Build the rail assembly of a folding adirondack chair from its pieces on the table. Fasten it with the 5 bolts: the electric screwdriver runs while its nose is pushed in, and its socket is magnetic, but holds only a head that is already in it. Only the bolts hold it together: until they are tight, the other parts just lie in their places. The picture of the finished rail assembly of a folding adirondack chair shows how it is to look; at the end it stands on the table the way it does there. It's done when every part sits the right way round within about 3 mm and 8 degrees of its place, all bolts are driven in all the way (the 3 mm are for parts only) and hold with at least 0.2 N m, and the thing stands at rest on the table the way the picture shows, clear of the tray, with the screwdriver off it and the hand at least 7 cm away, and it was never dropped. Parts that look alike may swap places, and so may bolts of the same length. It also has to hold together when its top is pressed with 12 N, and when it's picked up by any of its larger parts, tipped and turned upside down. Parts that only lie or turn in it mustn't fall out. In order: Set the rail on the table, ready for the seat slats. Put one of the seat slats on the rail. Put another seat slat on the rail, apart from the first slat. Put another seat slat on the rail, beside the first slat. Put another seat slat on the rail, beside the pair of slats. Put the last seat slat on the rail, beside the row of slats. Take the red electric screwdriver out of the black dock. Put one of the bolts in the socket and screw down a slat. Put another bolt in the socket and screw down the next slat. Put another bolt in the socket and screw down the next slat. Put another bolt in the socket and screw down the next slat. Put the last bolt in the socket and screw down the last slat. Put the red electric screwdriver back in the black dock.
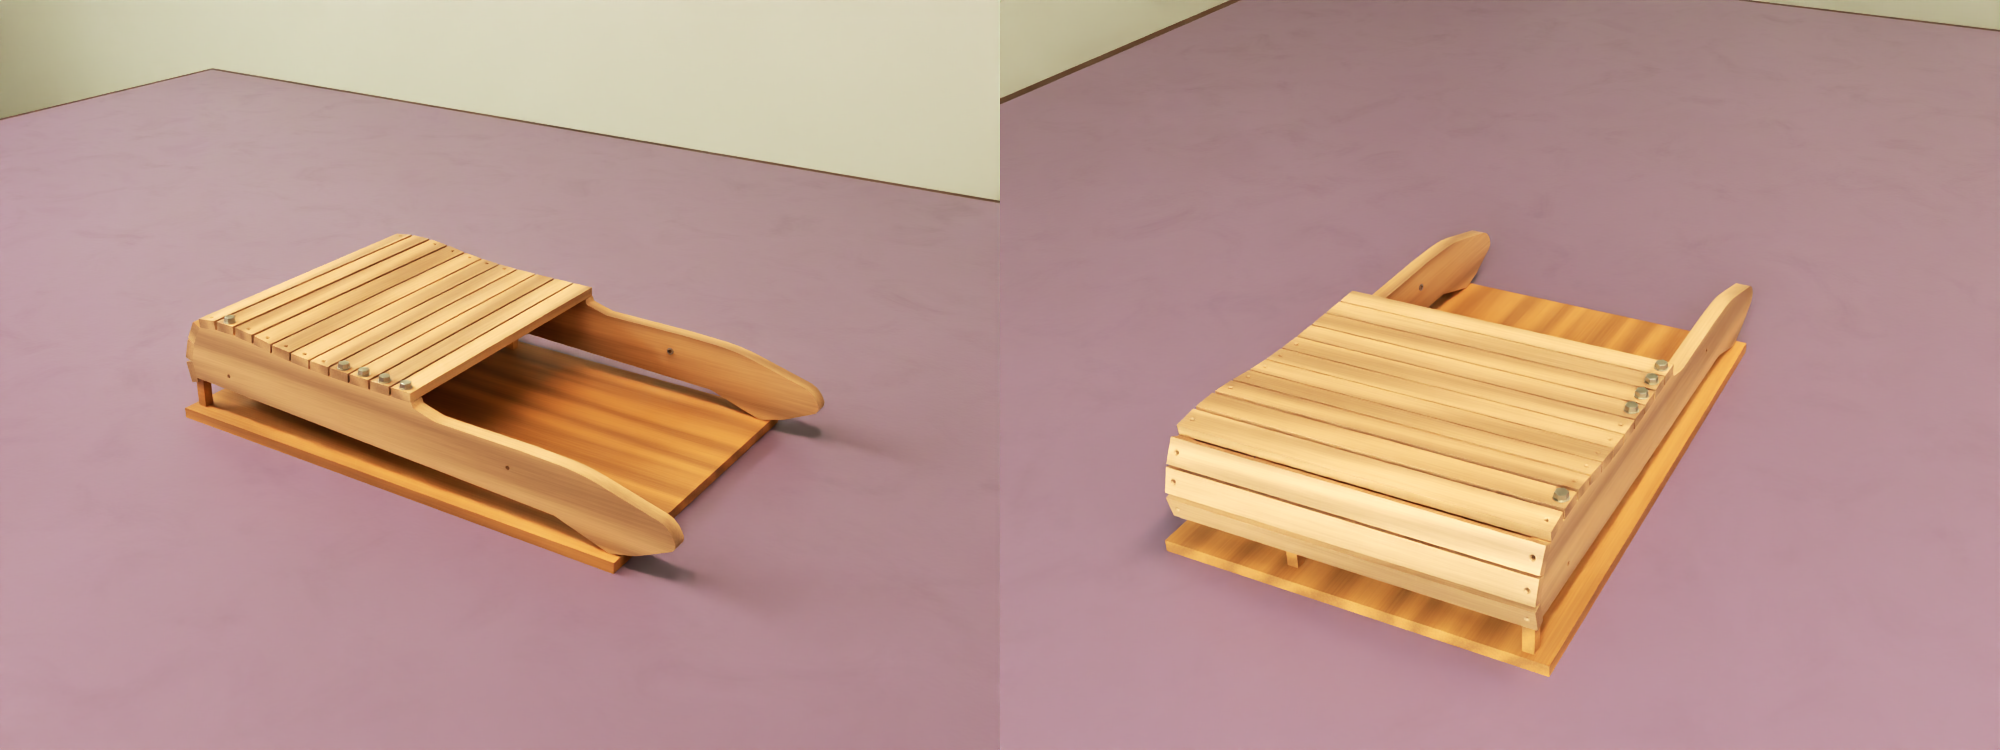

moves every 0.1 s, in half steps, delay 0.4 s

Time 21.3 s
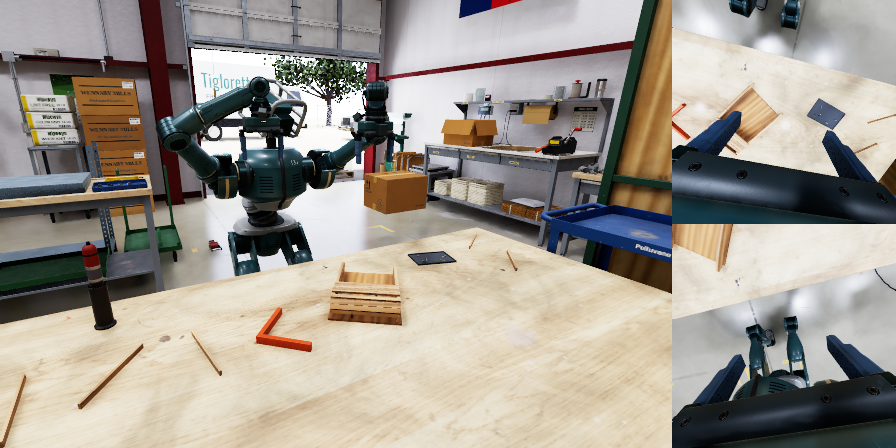C517 R441538541498600502410499456110e376517529 L533538539494600501587505549110e540519609

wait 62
R500490500 L500490500
R500476500e500476500 L500476500e500476500
R500458500e499456498 L500458500e503456500
R500448500e497442497 L500446500e504442502
R500444500e497440497 L500444500e506440501
R500442500e499438496 L500442500e506438501
R500446500e499442493 L500446500e508442501
R500458500e498452491 L500458500e513452500
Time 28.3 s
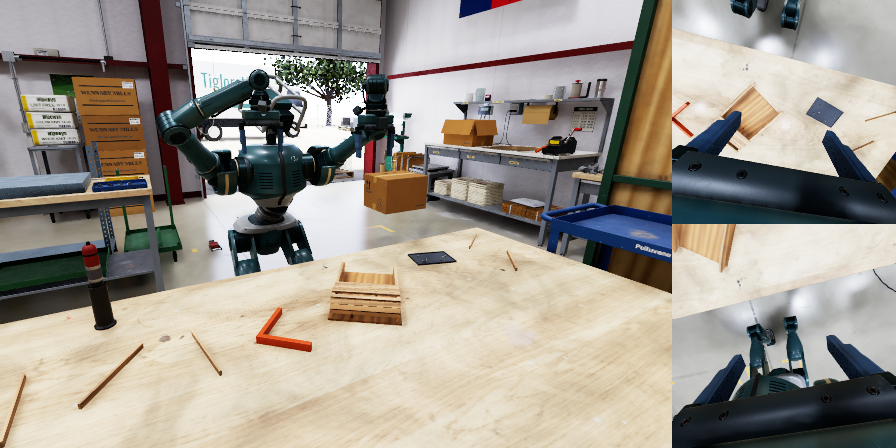C517 R441532541498600502410499456110e376513529 L533531540494600501587505549110e539515608

R500476500e497466490 L499476498e513470500
hold
L502500499
R500500500
hold
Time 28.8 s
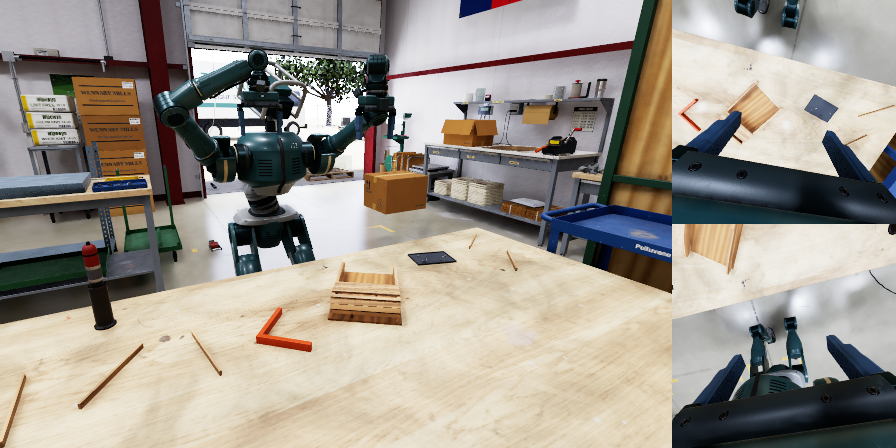C517 R441519541498600502410499456110e376499530 L533518540494600501587505549110e539501609

hold
hold
hold
E488508
E463525
E434545
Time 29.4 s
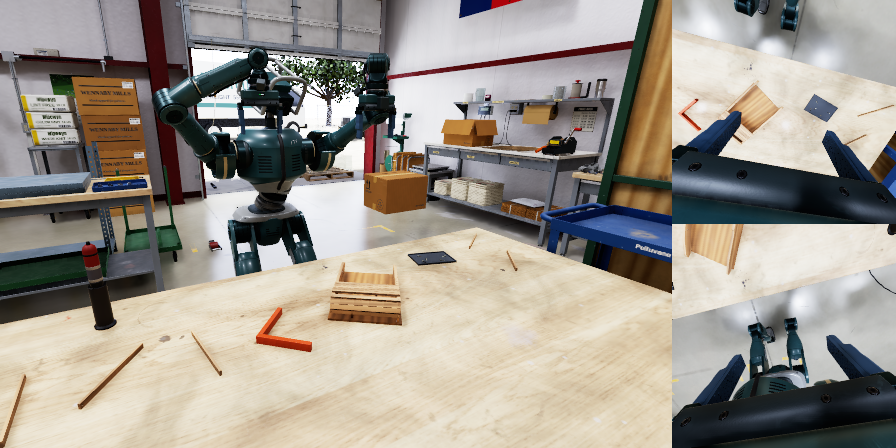C517 R441518541498600502410499456110e375497529 L533518539494600501587505549110e540499609

E418556
E424552
E449535
hold
hold
hold
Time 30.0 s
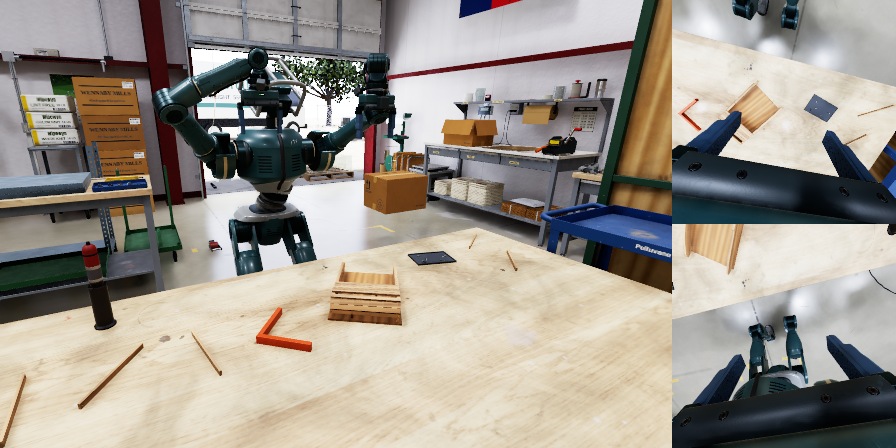C517 R441518541498600502410499456110e375497529 L533518539494600501587505549110e540499609

hold
hold
hold
hold
hold
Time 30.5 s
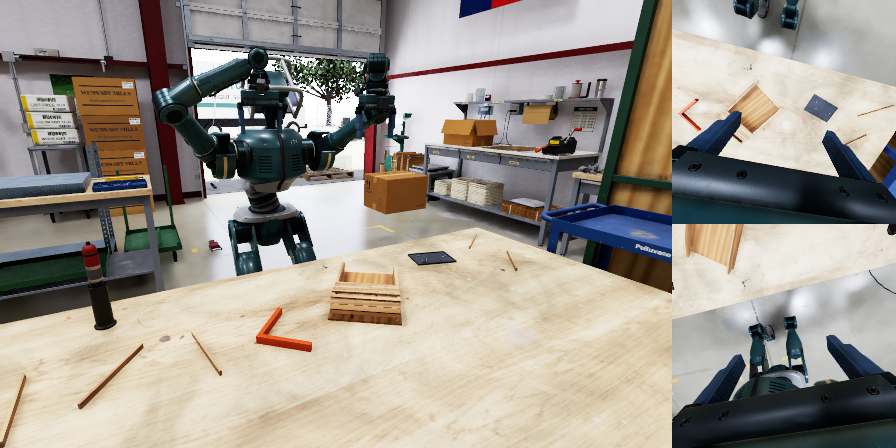C517 R441518541498600502410499456110e375497529 L533518539494600501587505549110e540499609

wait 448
B501501500
B505505500
B512510500
B519516500
B525522500
B529527500
L502500501 B534530500
B538533500
B540536500
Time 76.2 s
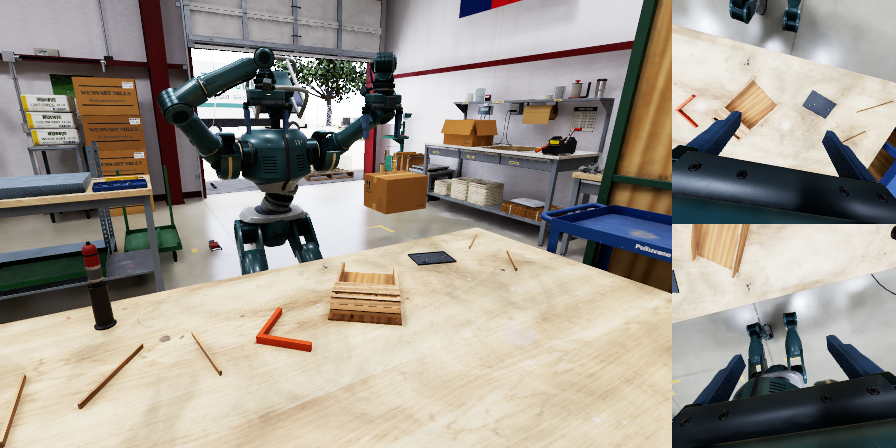C517 R447518538498600502410499456110e381497527 L540518537494600501587505549110e545499606

B541537500
B542537500
B542536500
B540535500
B536533500
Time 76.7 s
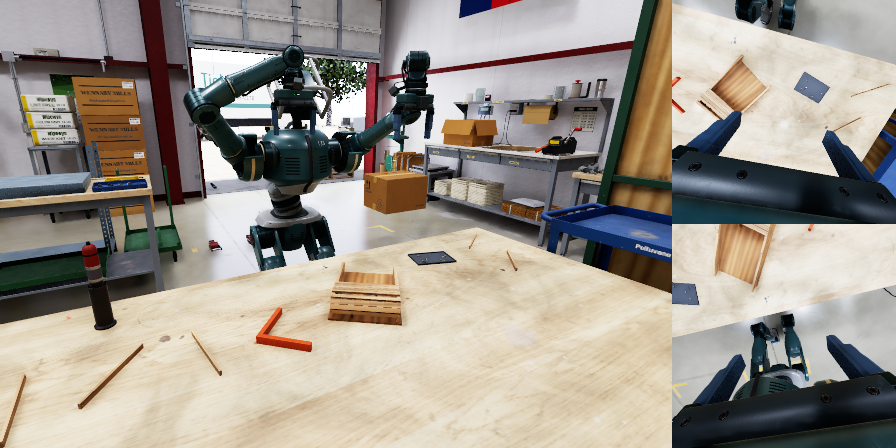C517 R472518529498600502410499456110e404497519 L564518528494600501587505549110e568499598

B532529500
B527524500
B522519500
B516515499
B510509500
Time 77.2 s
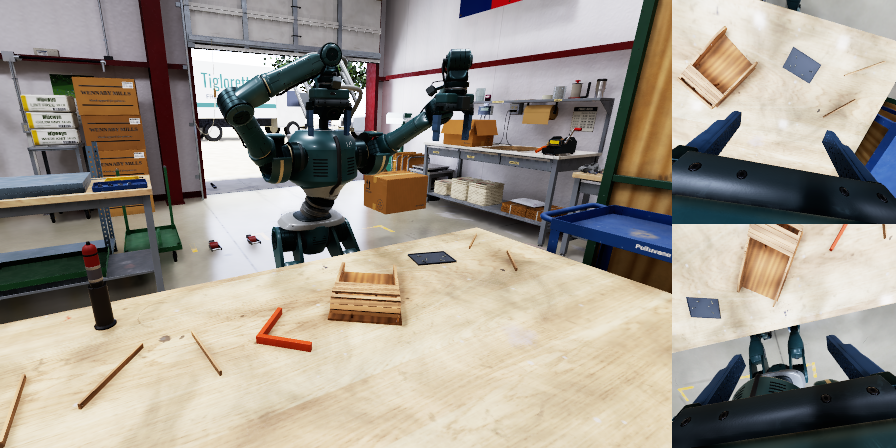C517 R498518520498600502410499456110e430497509 L590518519494600501587505549110e595499589

hold
hold
hold
hold
hold
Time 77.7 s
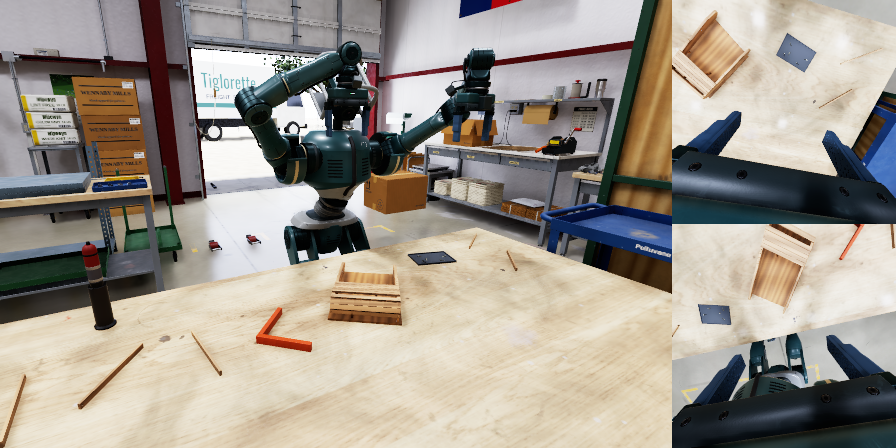C517 R509518516497600502410499456110e443497504 L601518515494600501587505549110e608499584

hold
hold
hold
hold
hold
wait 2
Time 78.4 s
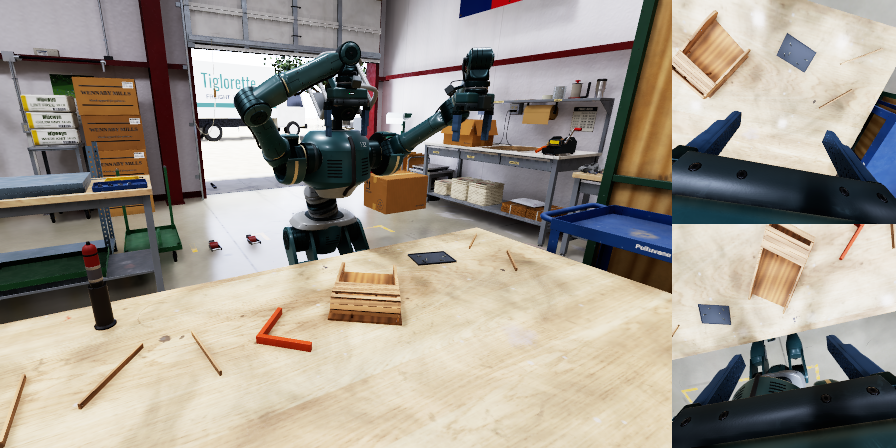C517 R509518516498600502410499456110e443497504 L601518515494600501587505549110e608499584

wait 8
R501502498500502500460
R502508496500510500460e495496504
R507516492500520500460e491490509
R511526488500532500460e486480517
R517536482500544500460e486480517
R520546476500556500463
R521554473500566500500
R524560472500572500500e504502497
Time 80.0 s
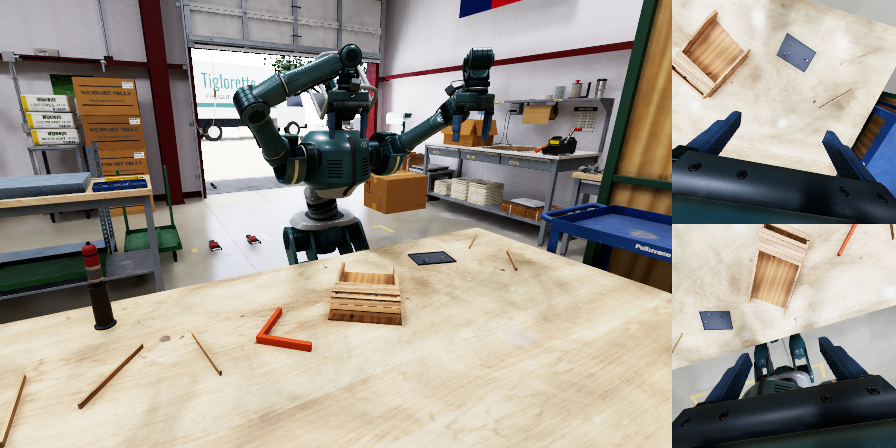C517 R509521515498600502406499465086e443496505 L601518515494600501587505549110e608499584

R525560470498574499500
R525560470498576499500
R527564471500576500500
R527564471500576500500
R527562471498576499500
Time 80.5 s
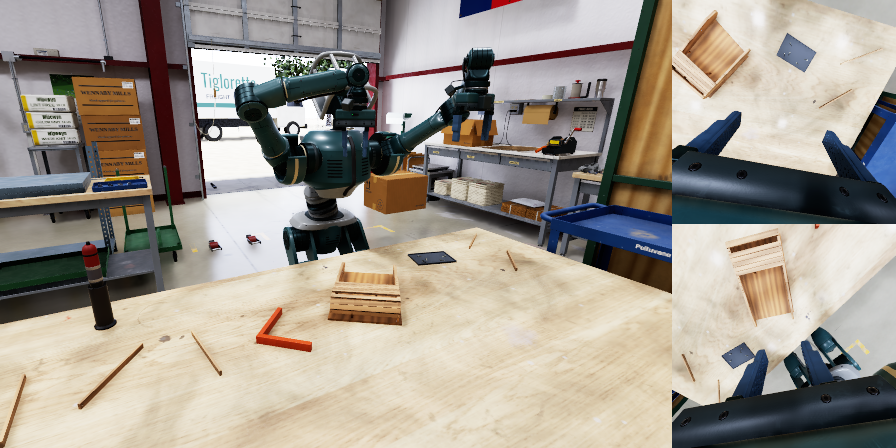C517 R514534508499600503402498520044e442495506 L601518514494600501587505549110e608499584

R527562471498574499500
R525562470501574498500
R525562470501576498500
R525560470498576499500
R525560470498576499500e533504497
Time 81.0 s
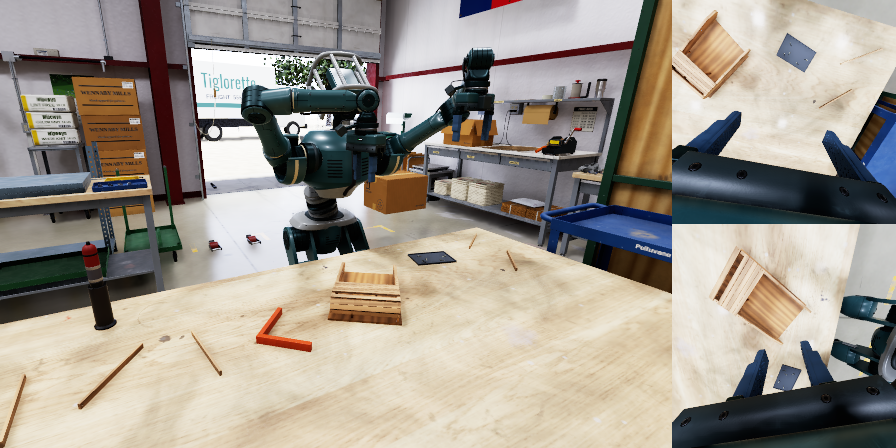C517 R520550502501600502437499578044e447496504 L601518515494600501587505549110e608499584

R525560470500576500500
R525560470500576500500
R525562470498574499500
R525560470498574499500
R525560470500576500500e542514498
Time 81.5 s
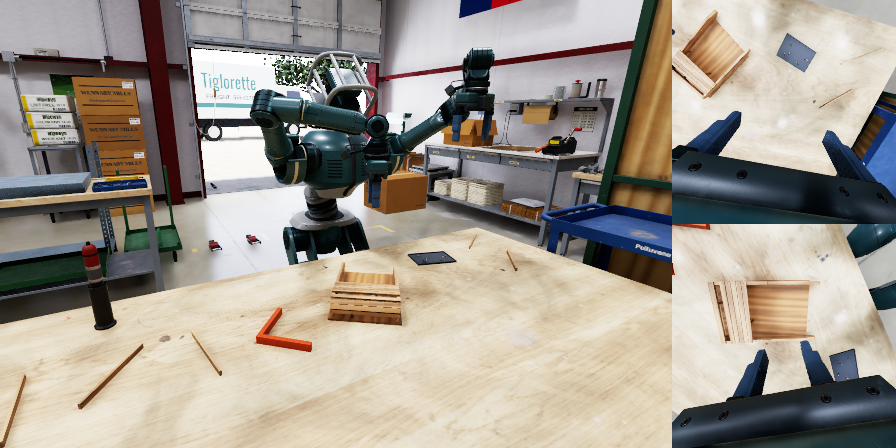C517 R527567495503600501501499600044e454499502 L601518515494600501587505549110e608499584

R525560470500576500500
R525562470498576499500e535536485
R525562470498576499500
R525564470500574500500e530554482
R527562471500572500500e529558484
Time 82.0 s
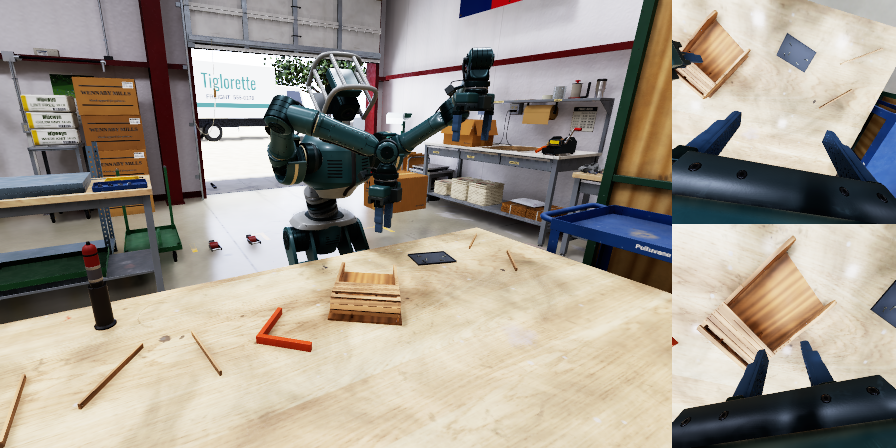C517 R534583489503600499564499577044e464503501 L601518515494600501587505549110e608499584

R523562474498568499500
R520556476498560499500e524546493
R516550483498548499500e518548492
R511542488500534500500
R507532492500522500500
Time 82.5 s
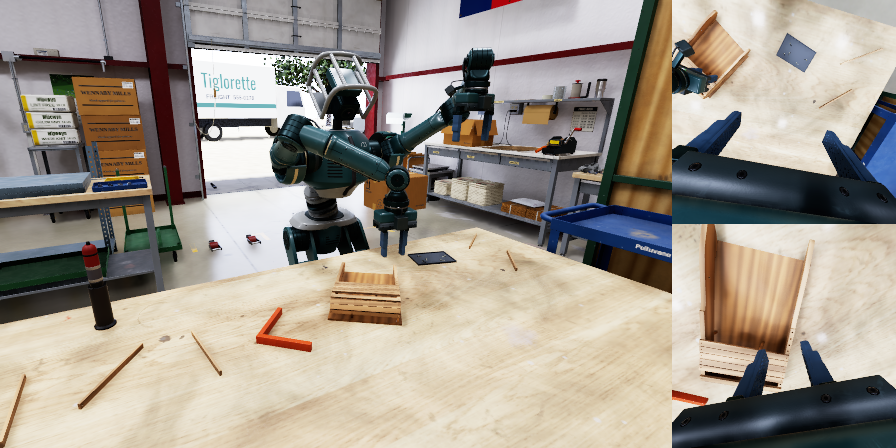C517 R542599481501600498598499521044e474515497 L601518515494600501587505549110e608499584

R503520495
R501512498498504499500
hold
hold
hold
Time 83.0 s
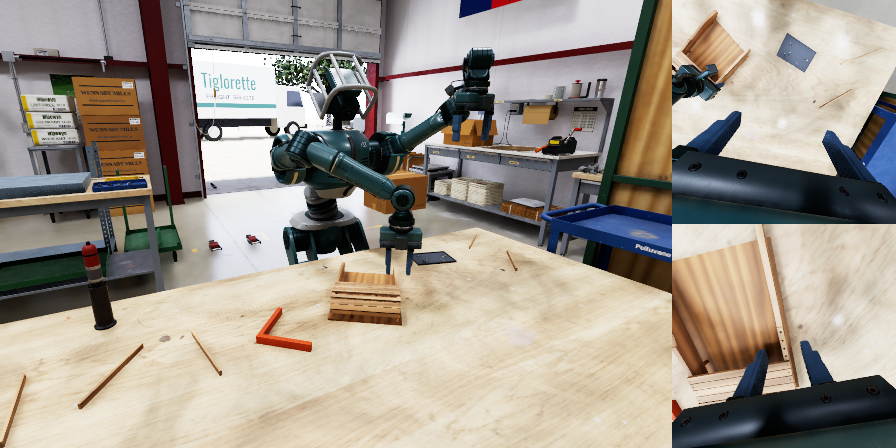C517 R546610477500600497599499487044e479525495 L601518515494600501587505549110e608499584

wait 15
R500504500
R499512502
R498520504502502501500
R497524505
R498526504500502500500
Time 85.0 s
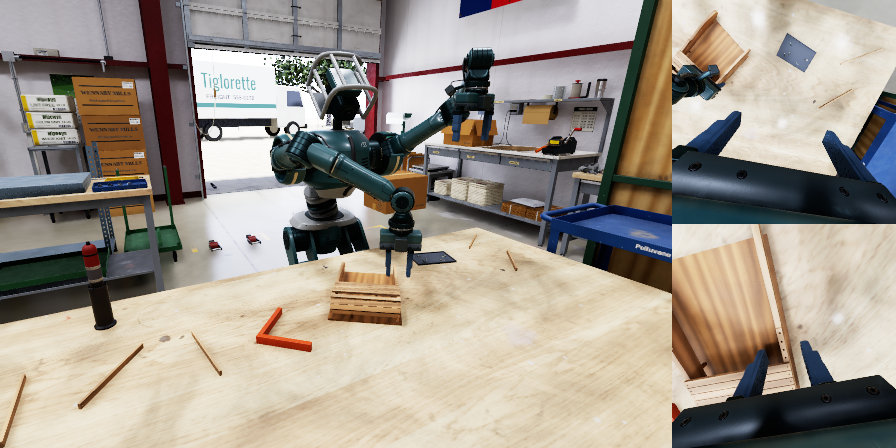C517 R546611477501600496599499486044e479525495 L601518515494600501587505549110e608499584

R499526502
R500526500
R500522500
R499516502
R500510500e496512498
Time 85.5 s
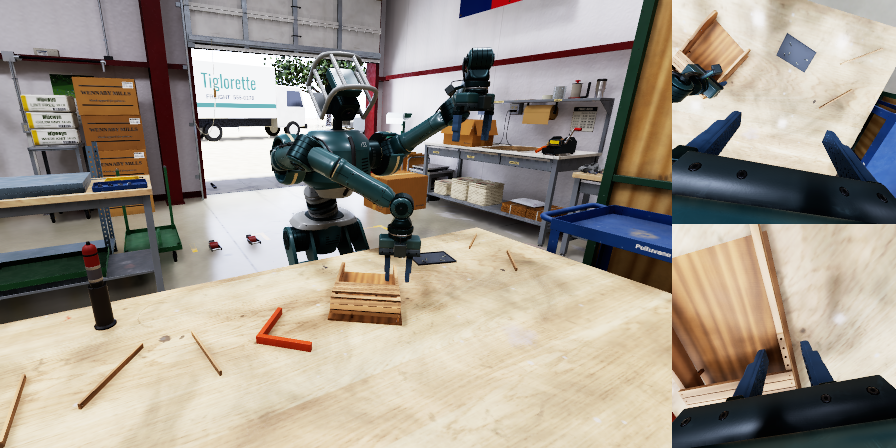C517 R546616478500600497599499485044e480528495 L601518515494600501587505549110e608499584

hold
hold
hold
hold
hold
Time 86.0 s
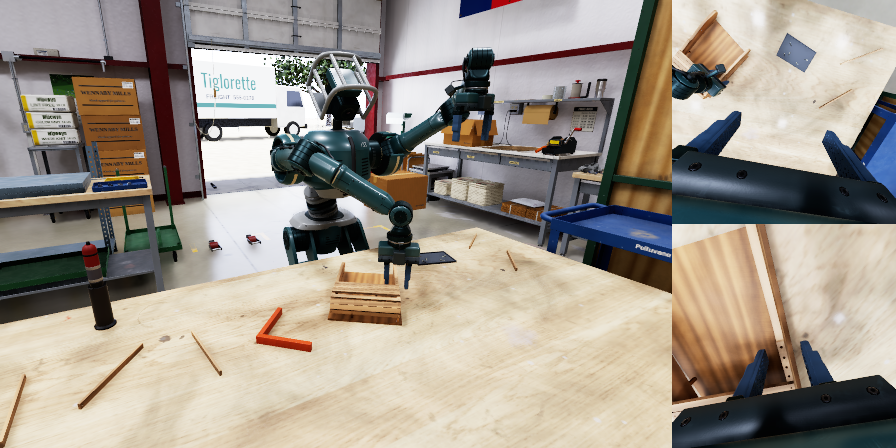C517 R545621478500600496599499485044e480531495 L601518515494600501587505549110e608499584

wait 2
R502502501
R502504501
R501506503
R499506502
hold
R500504500
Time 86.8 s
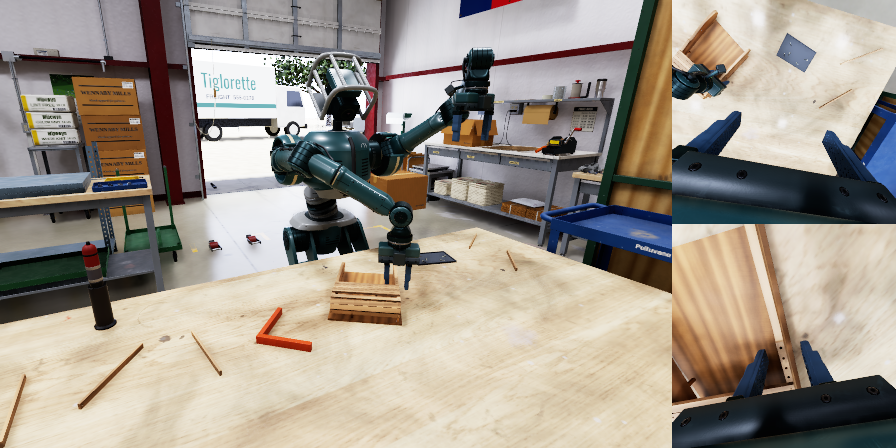C517 R546622478500600496599499485044e480532495 L601518515494600501587505549110e608499583

hold
hold
hold
hold
hold
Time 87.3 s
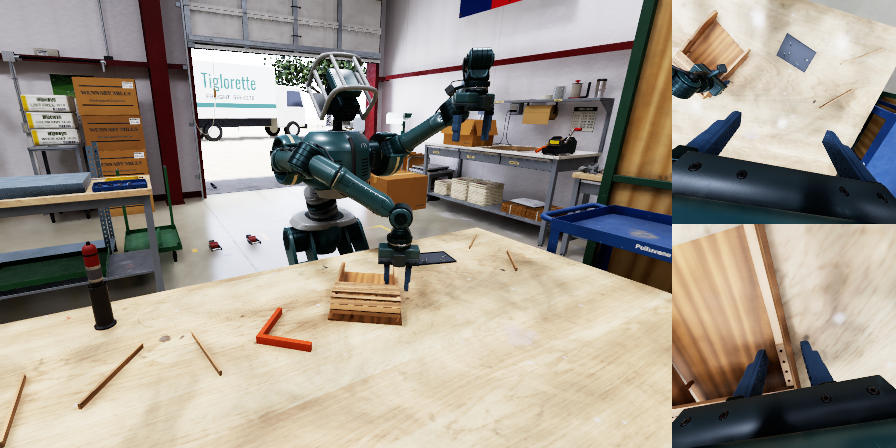C517 R546623478500600497599499485044e480532495 L601518515494600501587505549110e608499583

R500498500500500500460
R500498500500500500460
R500500500500500500460
hold
hold
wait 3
